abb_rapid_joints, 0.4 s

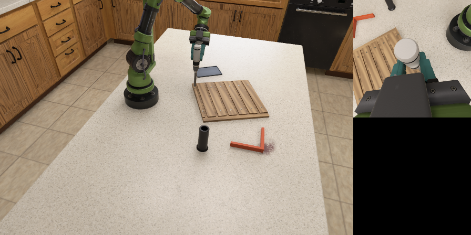R joints -47 17 9 110 -67 114 113, 234 154 192, 6 -73 -68, -100 -8 0, 32. Camera 465 -930 772, -22 72 -66, 95 30 1
MoveAbsJ [-47.1,17.4,9.1,109.7,-67.3,114.5,113.4], vmax, fine, tool0;
g_MoveTo 32.3;

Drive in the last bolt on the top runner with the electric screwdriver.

MoveAbsJ [-46.3,16.2,8.5,110.3,-68.0,114.5,112.0], vmax, fine, tool0;
g_MoveTo 23.3;
